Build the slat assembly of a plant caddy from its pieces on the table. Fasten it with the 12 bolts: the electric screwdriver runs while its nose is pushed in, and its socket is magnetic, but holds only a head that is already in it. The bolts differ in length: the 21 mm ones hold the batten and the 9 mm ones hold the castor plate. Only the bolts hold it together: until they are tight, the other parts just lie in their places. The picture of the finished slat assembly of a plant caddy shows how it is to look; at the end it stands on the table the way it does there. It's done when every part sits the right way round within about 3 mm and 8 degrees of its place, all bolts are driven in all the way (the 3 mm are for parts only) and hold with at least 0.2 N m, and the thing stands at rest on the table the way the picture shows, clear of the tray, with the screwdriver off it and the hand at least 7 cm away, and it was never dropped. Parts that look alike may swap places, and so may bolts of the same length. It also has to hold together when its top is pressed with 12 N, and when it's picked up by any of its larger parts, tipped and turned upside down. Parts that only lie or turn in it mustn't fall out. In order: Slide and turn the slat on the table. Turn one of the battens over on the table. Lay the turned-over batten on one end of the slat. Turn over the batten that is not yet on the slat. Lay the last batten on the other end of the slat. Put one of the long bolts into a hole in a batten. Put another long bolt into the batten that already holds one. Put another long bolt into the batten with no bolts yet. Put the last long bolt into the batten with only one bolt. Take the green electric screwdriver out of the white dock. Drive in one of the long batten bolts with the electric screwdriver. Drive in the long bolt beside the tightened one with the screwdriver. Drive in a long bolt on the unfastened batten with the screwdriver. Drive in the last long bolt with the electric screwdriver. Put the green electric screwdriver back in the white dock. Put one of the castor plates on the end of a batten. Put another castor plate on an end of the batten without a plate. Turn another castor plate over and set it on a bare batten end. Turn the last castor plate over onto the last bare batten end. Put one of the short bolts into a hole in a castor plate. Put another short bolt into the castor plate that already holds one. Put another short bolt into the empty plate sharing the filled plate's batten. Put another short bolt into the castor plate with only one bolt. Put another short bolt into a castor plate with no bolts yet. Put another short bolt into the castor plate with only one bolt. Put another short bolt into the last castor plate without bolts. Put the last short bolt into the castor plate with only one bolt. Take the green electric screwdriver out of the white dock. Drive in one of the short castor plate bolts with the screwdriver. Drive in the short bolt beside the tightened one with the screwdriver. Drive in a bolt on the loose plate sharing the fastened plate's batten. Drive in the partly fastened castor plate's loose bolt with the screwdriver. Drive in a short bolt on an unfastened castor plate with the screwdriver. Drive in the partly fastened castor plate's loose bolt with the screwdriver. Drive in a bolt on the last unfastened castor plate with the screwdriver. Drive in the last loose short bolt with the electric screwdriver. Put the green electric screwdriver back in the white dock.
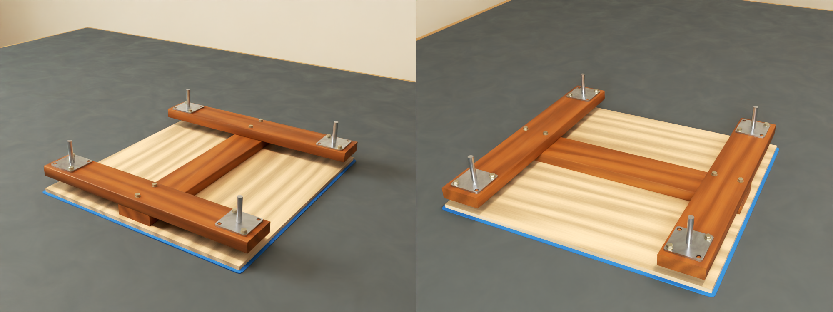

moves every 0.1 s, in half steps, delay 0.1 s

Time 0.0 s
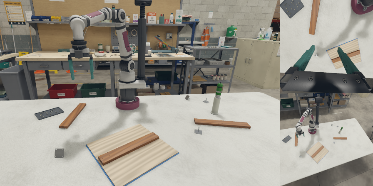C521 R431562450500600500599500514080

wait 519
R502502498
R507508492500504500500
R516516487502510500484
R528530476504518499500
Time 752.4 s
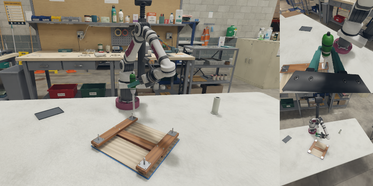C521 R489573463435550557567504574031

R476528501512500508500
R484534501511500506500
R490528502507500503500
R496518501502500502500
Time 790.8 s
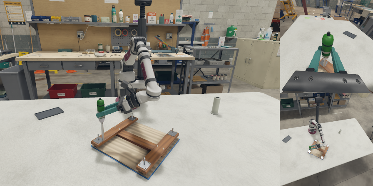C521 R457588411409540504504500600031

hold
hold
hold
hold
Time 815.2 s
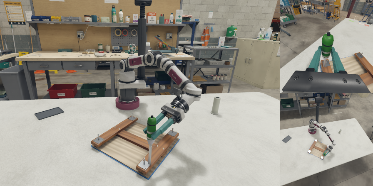C521 R510588373427540444439499579031

hold
hold
hold
hold
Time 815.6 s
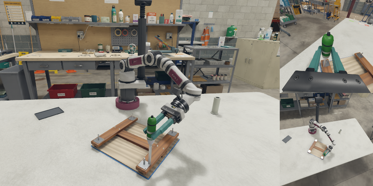C521 R510588373427540444439499579031

hold
hold
hold
hold
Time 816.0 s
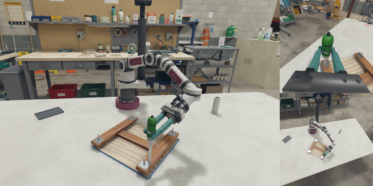C521 R510588373427540444439500579031

hold
hold
hold
hold
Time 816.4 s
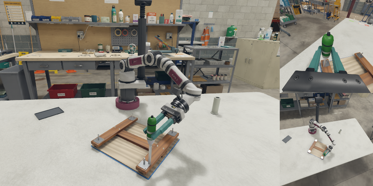C521 R510588373427540444439500579031

hold
hold
hold
hold
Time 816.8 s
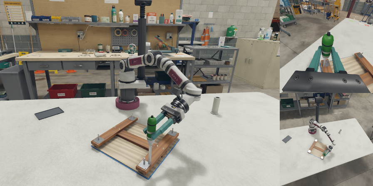C521 R510588373427540444439500579031

hold
hold
hold
hold
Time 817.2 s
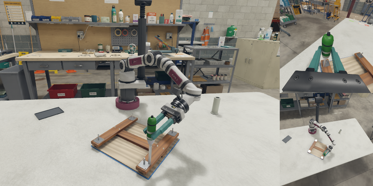C521 R510588373427540444439500579031

hold
hold
hold
hold
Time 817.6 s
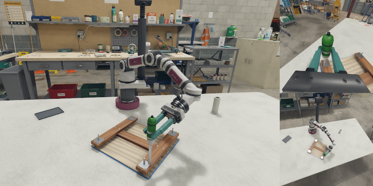C521 R510588373427540444439500579031

hold
hold
hold
hold
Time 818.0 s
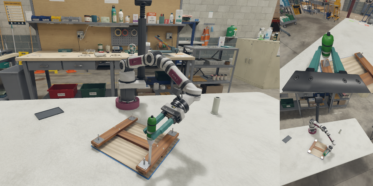C521 R510588373427540444439500579031

hold
hold
hold
hold
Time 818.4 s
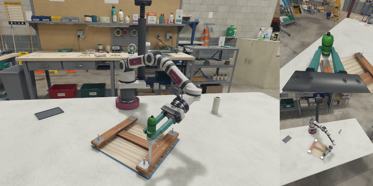C521 R510588373427540444439500579031

hold
hold
hold
hold
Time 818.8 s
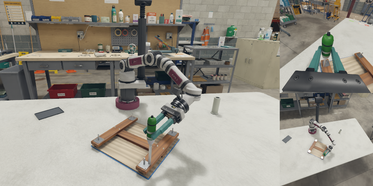C521 R510588373427540444439500579031

hold
hold
hold
hold
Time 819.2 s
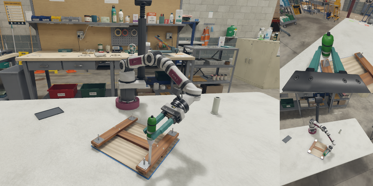C521 R510588373427540444439500579031

hold
hold
hold
hold
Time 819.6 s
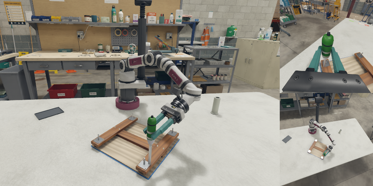C521 R510588373427540444439500579031

hold
hold
hold
hold
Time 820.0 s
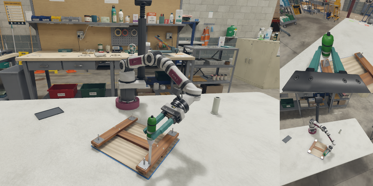C521 R510588373427540444439500579031

hold
hold
hold
hold
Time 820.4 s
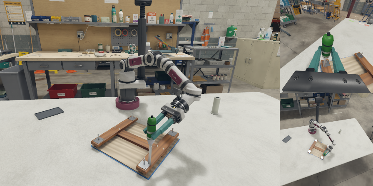C521 R510588373427540444439500579031

hold
hold
hold
hold
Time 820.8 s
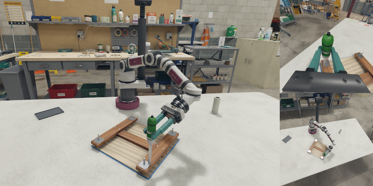C521 R510588373427540444439500579031

hold
hold
hold
hold
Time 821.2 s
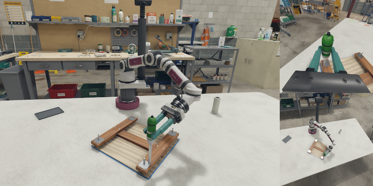C521 R510588373427540444439500579031

hold
hold
hold
hold
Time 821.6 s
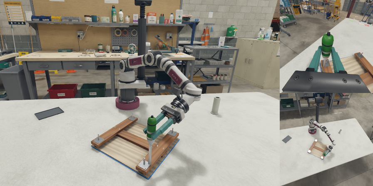C521 R510588373427540444439500579031

hold
hold
hold
hold
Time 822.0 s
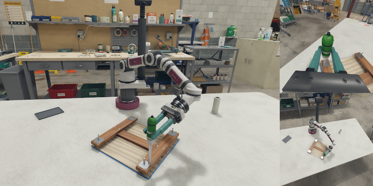C521 R510588373427540444439500579031

hold
hold
hold
hold
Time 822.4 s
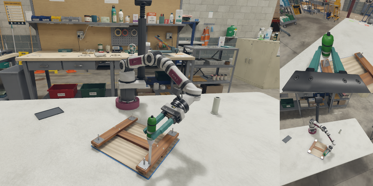C521 R510588373427540444439500579031

hold
hold
hold
hold
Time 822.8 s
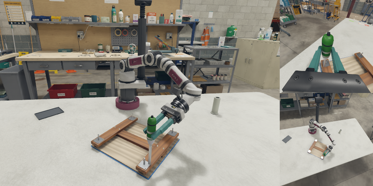C521 R510588373427540444439500579031

hold
hold
hold
hold
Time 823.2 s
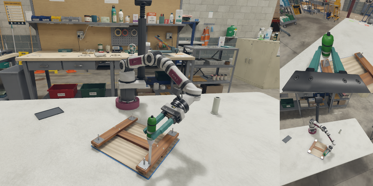C521 R510588373427540444439500579031

hold
hold
hold
hold
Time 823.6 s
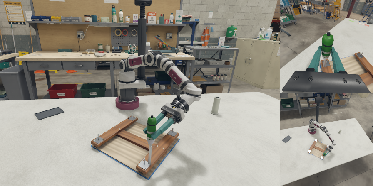C521 R510588373427540444439500579031

hold
hold
hold
hold
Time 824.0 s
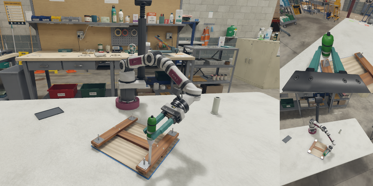C521 R510588373427540444439500579031

hold
hold
hold
hold
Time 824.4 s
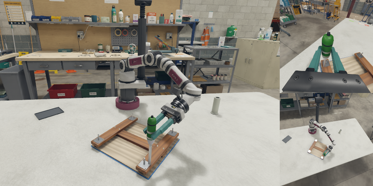C521 R510588373427540444439500579031

hold
hold
hold
hold
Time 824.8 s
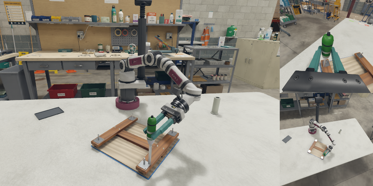C521 R510588373427540444439500579031

hold
hold
hold
hold
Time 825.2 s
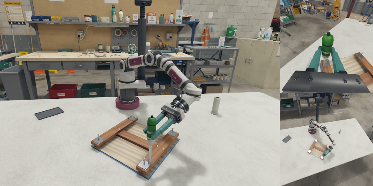C521 R510588373427540444439500579031

hold
hold
hold
hold
